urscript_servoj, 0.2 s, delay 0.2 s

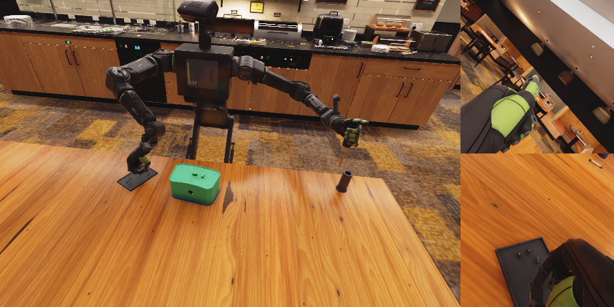R joints 91 21 -118 80 70 -82 147, 559 -173 30, 11 14 -98, 21 -97 -12, 0, tips 18 39 106, 19 52 108, 7 44 71, -10 41 62, -21 40 57. L joints -23 68 28 81 28 12 127, 504 633 302, 89 -45 7, -43 -88 -17, 0, tips 54 -100 78, 22 -45 79, 5 -41 77, -11 -40 77, -30 -50 79. Torso joints 372. Base. Camera 1303 288 748, -80 -8 -59, -13 99 5
servoj([1.5817, 0.3651, -2.0538, 1.3968, 1.2217, -1.4326, 2.5580]) # right
rq_move(255) # right
set_thumb([0.018, 0.039, 0.106]) # right
set_index([0.019, 0.052, 0.108]) # right
set_middle([0.007, 0.044, 0.071]) # right
set_ring([-0.010, 0.041, 0.062]) # right
set_little([-0.021, 0.040, 0.057]) # right
servoj([-0.4037, 1.1946, 0.4924, 1.4196, 0.4923, 0.2092, 2.2140]) # left
rq_move(255) # left
set_thumb([0.054, -0.100, 0.078]) # left
set_index([0.022, -0.045, 0.079]) # left
set_middle([0.005, -0.041, 0.077]) # left
set_ring([-0.011, -0.040, 0.077]) # left
set_little([-0.030, -0.050, 0.079]) # left
set_torso([0.372])
set_base([0.000, 0.000, 0.0000])

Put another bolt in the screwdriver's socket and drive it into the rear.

servoj([1.5797, 0.4590, -1.9569, 1.3330, 1.3935, -1.3587, 2.1819]) # right
set_thumb([0.018, 0.040, 0.105]) # right
set_index([0.019, 0.051, 0.108]) # right
set_middle([0.006, 0.043, 0.071]) # right
servoj([-0.5075, 1.1576, 0.5284, 1.6288, 0.4999, 0.2934, 2.2284]) # left
set_thumb([0.055, -0.100, 0.078]) # left
set_index([0.022, -0.045, 0.075]) # left
set_middle([0.005, -0.043, 0.074]) # left
set_ring([-0.011, -0.041, 0.074]) # left
set_little([-0.029, -0.050, 0.079]) # left
set_base([0.000, 0.000, 0.0001])
